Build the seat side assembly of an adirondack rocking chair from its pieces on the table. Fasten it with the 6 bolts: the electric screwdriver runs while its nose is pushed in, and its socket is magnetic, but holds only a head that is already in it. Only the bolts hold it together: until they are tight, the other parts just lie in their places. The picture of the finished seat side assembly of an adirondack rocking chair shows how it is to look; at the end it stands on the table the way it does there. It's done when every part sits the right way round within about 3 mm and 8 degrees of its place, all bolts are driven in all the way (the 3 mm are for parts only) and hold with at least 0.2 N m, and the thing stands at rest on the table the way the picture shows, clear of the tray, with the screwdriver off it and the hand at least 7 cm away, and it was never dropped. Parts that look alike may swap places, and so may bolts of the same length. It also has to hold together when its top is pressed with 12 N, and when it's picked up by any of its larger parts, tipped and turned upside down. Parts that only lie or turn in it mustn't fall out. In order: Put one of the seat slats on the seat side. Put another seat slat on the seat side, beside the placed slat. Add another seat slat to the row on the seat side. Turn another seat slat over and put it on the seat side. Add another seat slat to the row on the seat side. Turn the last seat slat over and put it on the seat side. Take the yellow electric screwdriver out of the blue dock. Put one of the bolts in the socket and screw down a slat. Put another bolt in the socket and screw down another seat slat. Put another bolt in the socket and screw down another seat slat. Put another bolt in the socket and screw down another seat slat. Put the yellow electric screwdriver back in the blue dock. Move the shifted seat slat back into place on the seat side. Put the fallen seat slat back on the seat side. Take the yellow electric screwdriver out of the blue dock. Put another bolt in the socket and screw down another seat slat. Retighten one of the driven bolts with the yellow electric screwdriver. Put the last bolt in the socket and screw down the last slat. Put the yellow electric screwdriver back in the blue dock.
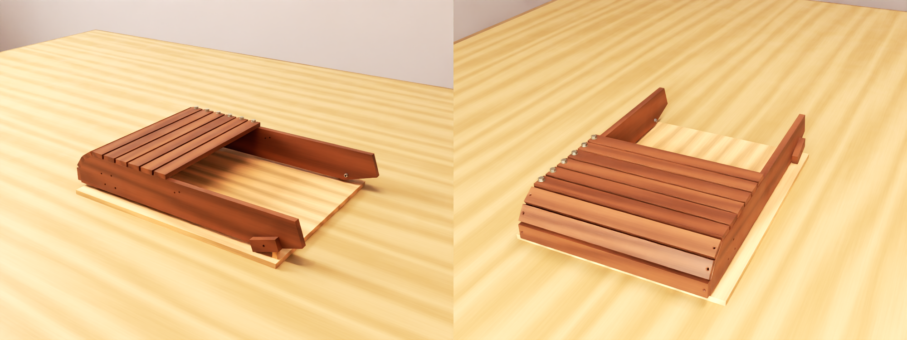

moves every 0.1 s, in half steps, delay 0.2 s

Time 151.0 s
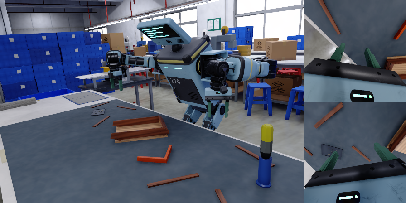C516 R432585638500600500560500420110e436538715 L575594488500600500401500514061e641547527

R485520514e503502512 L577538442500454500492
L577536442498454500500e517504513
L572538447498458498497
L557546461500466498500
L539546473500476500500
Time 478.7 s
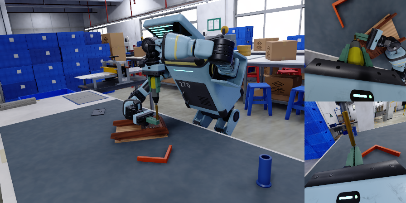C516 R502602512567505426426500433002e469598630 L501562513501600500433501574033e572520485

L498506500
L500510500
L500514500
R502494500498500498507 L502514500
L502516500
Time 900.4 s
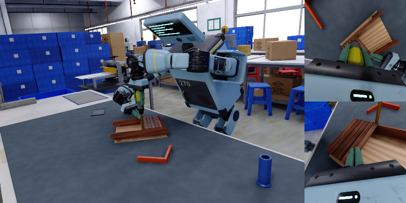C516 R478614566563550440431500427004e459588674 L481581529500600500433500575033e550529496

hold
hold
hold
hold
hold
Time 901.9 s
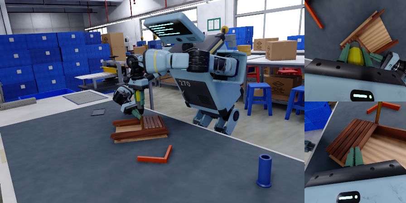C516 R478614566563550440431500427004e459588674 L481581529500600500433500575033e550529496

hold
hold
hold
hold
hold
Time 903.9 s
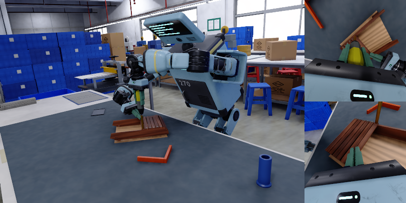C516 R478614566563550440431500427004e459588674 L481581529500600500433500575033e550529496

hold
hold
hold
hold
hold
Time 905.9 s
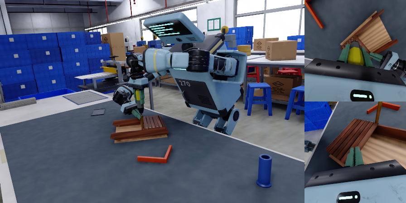C516 R478614566563549440431500427004e459588675 L481579529500600500433500575033e550528496

R490478510502500502504 L510454488
R481454518506500507500 L530462467e534478478
R471442529516500515504 L554478445
R459440540532500532500 L566488435
R449444550547500549505 L569492432
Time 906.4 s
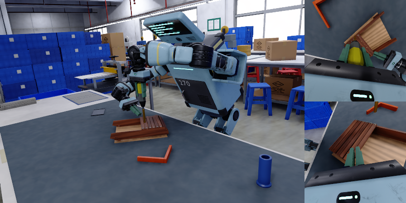C516 R475607569561554442431500427009e457584676 L485569524500600500433500575033e554524494

R439438560553500556500 L567490430e577500461
R435434567555500556505 L565490431
R434432572550500551500 L565490431
R435428567540498542505 L562488429
R438430565532498532500e494424501 L566492428e577506477
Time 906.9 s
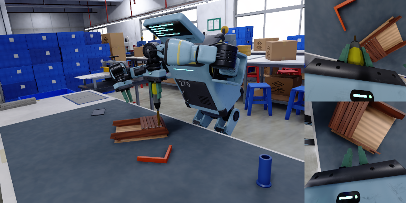C516 R459590585526593475431500428019e449563673 L504567505500600500433500575033e574525482

R445428559523500522505e499414516 L569492430
R449428556516500515500e506416527 L570492436
R452436553513500512500e510426528 L568492438
R465458538508500507500e511450522 L566490438
R480484521505500503500 L566496437500498500500e565516496
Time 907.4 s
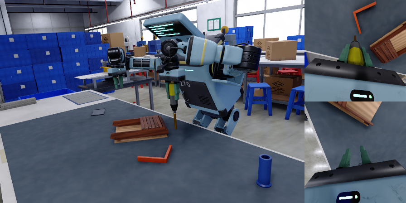C516 R444570601503600497431500428029e448541675 L523566486500600500433500575033e595527477

R492500508e503492503 L565498433
R498500500500500502504 L566492428e555522500
L569482430
R502504502502500500497 L573496433
L569490432
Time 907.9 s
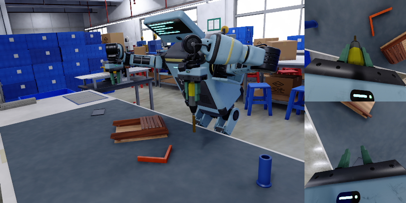C516 R440567606500600500431500428033e449535678 L543564465500600500433500574033e616532476

L567496432
L563496433
L561496433
L565494431
L569492430
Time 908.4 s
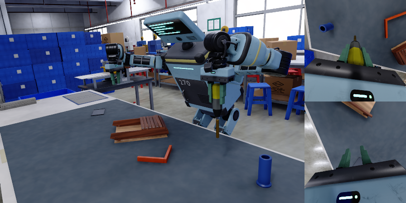C516 R440566605500600501431501428030e449534678 L560563449500600500433500574033e625534477

L571490431
L571488433
L565486433e503490503
L559484434
L552486446
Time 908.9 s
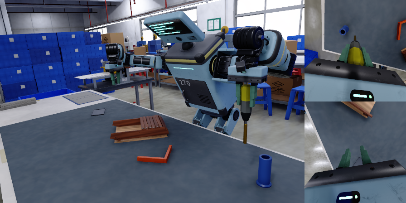C516 R440566605500600501431501428030e449534678 L581561428500600501433499574033e630535479

L540492459
L522494477
hold
L498496500
hold
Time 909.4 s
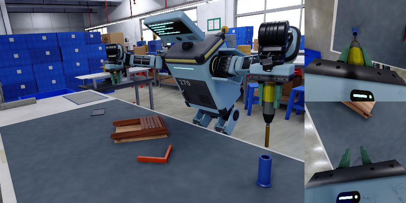C516 R440566605500600501431501428030e449534678 L590559419500600501433500574033e628534478

hold
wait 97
L500506502498500500500
L502520502
L504528501498500502500
L502532500
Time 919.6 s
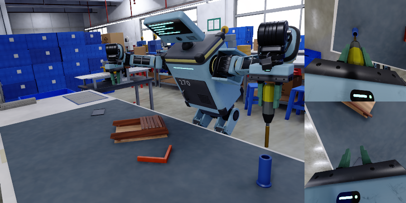C516 R440566605500600501431501428030e449534678 L590560419500600500433500574033e629534478

L500536500
L500542502
L500550502
L500560502
L500564500
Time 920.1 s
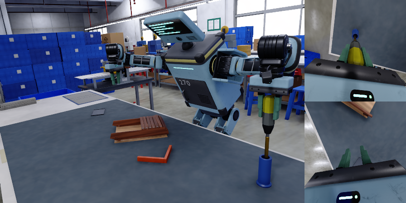C516 R440566605500600501431501428030e449534678 L590570419499600499433500574033e633538479

L498564500
L498552500
L498536502
L498518502
hold
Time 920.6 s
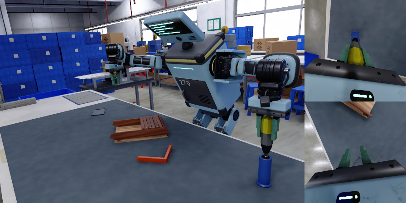C516 R440566605500600501431501428030e449534678 L590587419499600499433500574033e636542480

hold
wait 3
L500500500
L500502500
L500504500
L500504500
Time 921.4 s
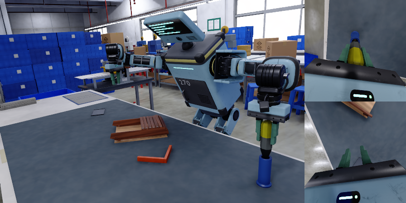C516 R440566605500600501431501428030e449534678 L590590419499600499433500574033e636543481

L500504500
L500504500
L500504500
L500504500
L500504500
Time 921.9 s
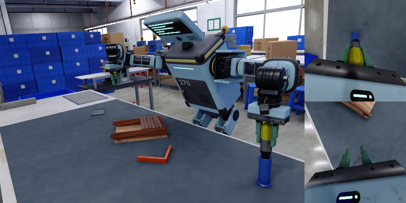C516 R440566605500600501431501428030e449534678 L590592419499600499433500574033e636543480

L502504500
L500498500
hold
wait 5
L500500500500500500525
hold
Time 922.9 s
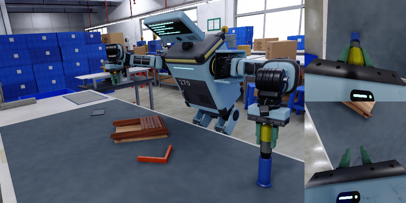C516 R440566605500600501431501428030e449534678 L590593419499600499433500574033e636543480

hold
hold
hold
L502492500
L502480500
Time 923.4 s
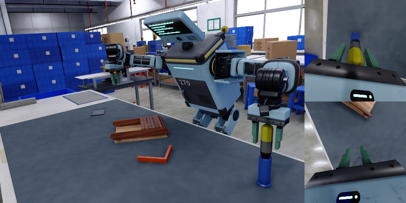C516 R440566606500600501431501428030e449534678 L590593419499600499433500574058e636543480

L500460500
L498442500
L498430500
L500426500
L500426500
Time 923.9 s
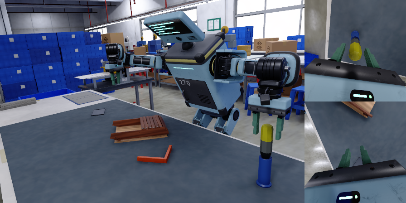C516 R440566606500600501431501428030e449534678 L590583419499600499433500574058e636542480

L498430498
L498448498
L500466498
L500484500
hold
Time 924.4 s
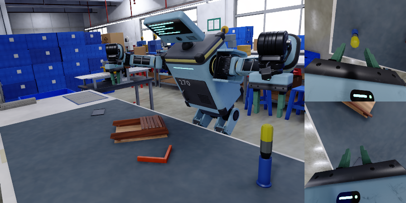C516 R440566606500600501431501428030e449534678 L589565418499600499433500574058e631538479

L500500500
hold
hold
hold
hold
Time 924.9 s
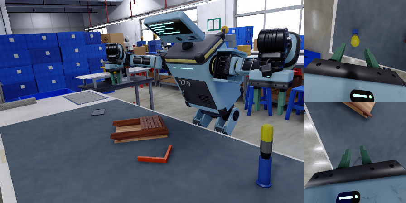C516 R440566606500600501431501428030e449534678 L589564418499600499433500574058e630537478

hold
hold
hold
hold
hold
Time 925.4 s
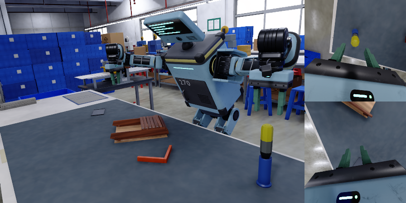C516 R440566606500600501431501428030e449534678 L589564418499600499433500574058e630537478

done
